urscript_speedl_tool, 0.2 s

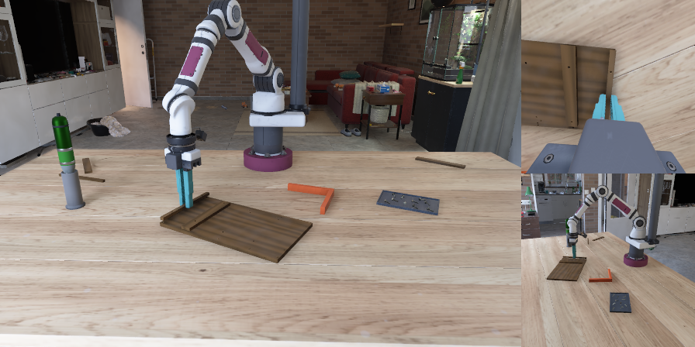R -187 383 848, 0 100 0, -86 0 50, 9. Camera 410, 0 34 94, 100 0 0

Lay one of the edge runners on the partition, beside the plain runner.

speedl(in_tool([0.002, 0.000, 0.017, 0.00, 0.00, 0.00]), a=5)
rq_move(255)
